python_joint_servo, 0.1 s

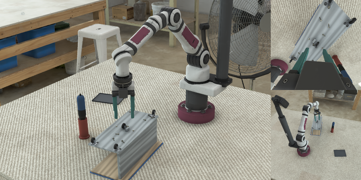R joints 5 37 78 -29 83 -66, 450 -56 181, -8 -8 -99, 64 -77 1, 50. Camera 1475 824 887, -71 -57 -41, -61 79 -3
arm.servo_j([0.081, 0.643, 1.357, -0.498, 1.441, -1.149])
arm.gripper.move(0.050)

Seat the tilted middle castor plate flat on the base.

arm.servo_j([0.094, 0.659, 1.327, -0.480, 1.482, -0.912])
